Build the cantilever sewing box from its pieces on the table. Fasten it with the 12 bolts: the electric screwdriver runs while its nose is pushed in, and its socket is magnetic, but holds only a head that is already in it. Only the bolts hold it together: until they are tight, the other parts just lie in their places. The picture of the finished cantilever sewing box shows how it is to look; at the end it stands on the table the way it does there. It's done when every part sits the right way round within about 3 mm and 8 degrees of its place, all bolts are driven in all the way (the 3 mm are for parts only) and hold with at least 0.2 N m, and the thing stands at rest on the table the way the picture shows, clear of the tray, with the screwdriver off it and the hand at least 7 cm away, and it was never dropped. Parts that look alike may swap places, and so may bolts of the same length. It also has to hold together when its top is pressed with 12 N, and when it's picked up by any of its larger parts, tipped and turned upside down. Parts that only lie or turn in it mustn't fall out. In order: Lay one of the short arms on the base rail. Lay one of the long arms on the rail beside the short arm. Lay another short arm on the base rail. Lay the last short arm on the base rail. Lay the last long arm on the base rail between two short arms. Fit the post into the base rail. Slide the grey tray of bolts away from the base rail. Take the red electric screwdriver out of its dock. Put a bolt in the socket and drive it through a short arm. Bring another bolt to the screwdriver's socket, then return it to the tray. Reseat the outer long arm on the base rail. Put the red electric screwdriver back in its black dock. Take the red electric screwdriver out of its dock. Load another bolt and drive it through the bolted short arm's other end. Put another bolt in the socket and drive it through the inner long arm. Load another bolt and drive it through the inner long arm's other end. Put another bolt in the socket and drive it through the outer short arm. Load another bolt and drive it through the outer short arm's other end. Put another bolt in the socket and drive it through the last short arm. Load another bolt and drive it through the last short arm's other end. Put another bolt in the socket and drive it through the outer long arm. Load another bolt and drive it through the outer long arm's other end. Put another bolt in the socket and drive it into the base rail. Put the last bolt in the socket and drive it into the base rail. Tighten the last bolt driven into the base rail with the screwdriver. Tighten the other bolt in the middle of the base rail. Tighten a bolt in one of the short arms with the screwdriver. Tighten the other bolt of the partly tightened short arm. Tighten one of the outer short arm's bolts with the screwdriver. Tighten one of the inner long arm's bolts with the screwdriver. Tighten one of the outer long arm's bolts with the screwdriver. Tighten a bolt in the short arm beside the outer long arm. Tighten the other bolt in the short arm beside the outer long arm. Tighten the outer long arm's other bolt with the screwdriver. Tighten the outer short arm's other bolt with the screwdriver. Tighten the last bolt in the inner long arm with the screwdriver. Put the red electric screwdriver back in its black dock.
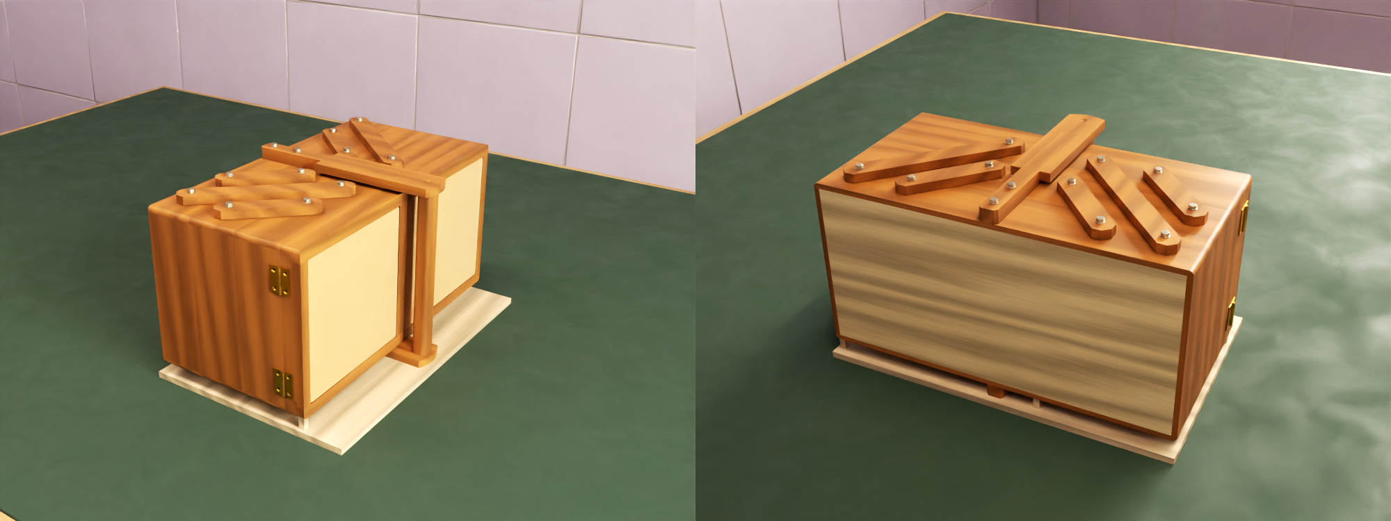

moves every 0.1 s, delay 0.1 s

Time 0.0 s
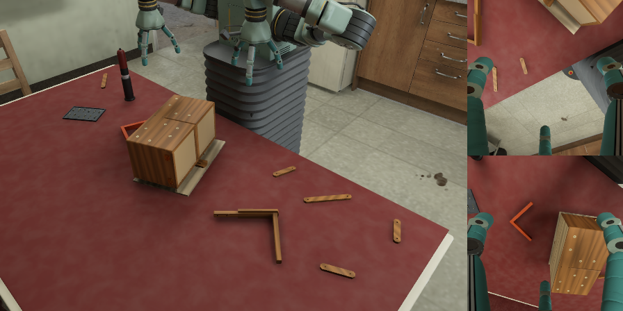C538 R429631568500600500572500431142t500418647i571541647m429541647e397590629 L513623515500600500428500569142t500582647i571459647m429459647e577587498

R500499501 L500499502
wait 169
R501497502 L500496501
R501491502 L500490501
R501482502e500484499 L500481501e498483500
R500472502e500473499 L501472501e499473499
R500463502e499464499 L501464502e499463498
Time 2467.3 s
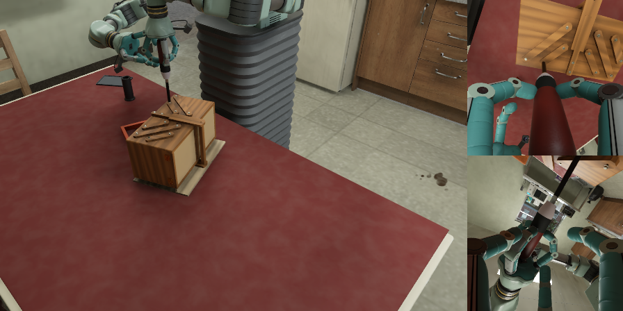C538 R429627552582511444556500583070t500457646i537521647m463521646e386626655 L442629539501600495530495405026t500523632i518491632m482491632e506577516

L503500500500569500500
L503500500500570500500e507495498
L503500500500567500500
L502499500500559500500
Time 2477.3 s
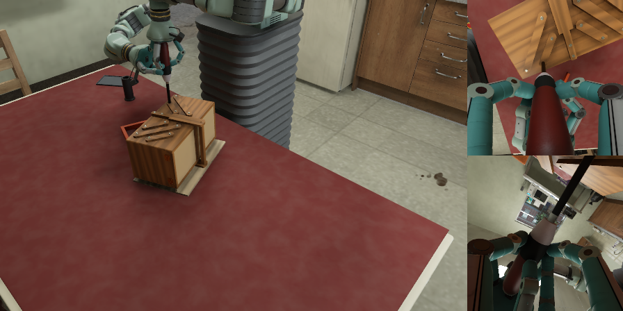C538 R443634542582510443557501582021t500466646i505509641m492509641e391632646 L442631539497600495475495403026t500523632i519490632m483492632e508576515

Rt500499500i501500500m499500500 L501497501
R502500501t500498500i502501500m499501500 L501495500i480514484
Rt500501500i501500500m501500500 L501495501
Rt500500499i501500500m500500499 L501496501
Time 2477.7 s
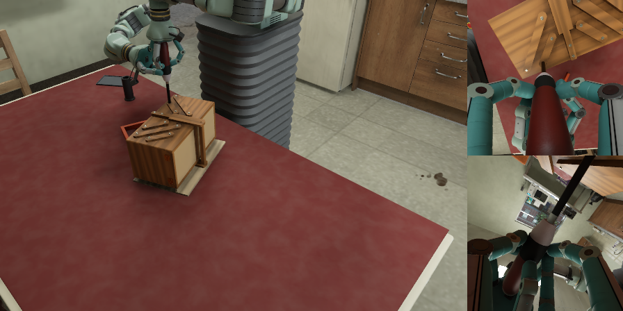C538 R443635542582510443557501582024t500464647i505509641m491510641e391632646 L442631539497600495475495403026t500523632i520490632m483492632e508576515

R502498501t500497500i504502501m497502500
R502498501t500486500i526512504m477511504
Rt500483500i531513505m472512505
Rt500490500i525509503m478509504 Lm519504488
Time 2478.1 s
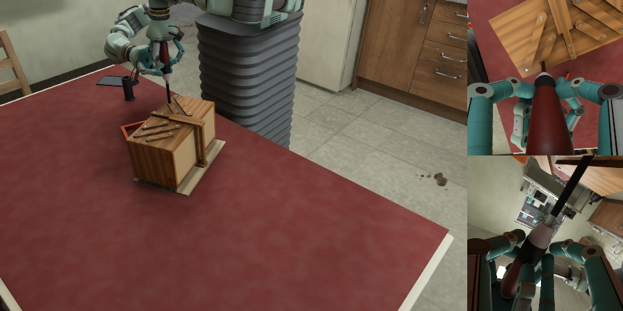C538 R443635542582510443557500582046t500456647i518515644m480515644e391632646 L442630539498600495475495403026t500523632i520490632m483492632e508575515

Rt500501500m488504502
Rt500507500i504501501
Rt500508500
Rt500505500i501500501
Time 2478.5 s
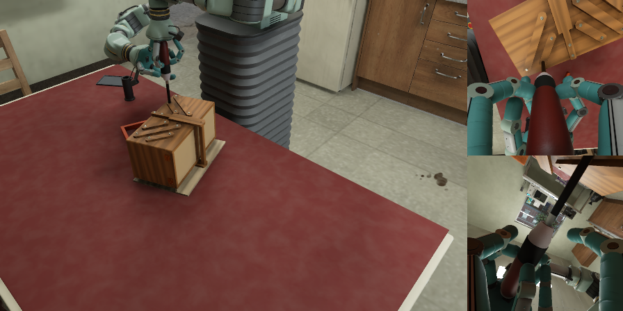C538 R443635542582510443557500582071t500454647i536521646m463521647e391632646 L442630539498600495475495403026t500523632i520490632m483492632e508575515

hold
hold
hold
hold
